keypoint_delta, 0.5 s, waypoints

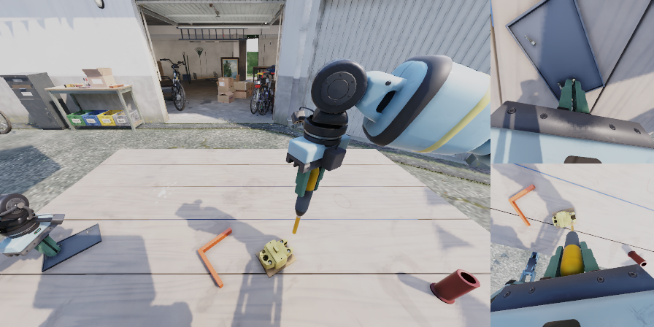R 138 248 275, 0 100 0, 88 0 48, 31. L -636 540 287, 0 100 0, 6 0 -100, 4. Base. Camera 555, 0 56 83, 100 0 0

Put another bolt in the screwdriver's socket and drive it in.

R497499501527500514474500485 L500498501500500504501500495 B500500500
